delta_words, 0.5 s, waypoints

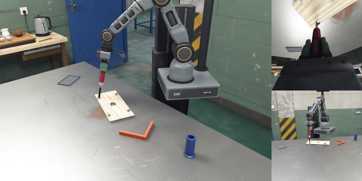R -191 522 1268, -21 97 -9, 5 -8 -100, 28. Base. Camera 1477, -1 47 88, 100 2 0

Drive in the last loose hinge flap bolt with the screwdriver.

R right 36 down 11 away 18 tipnear 6 tipleft 10 close 28 B500500500
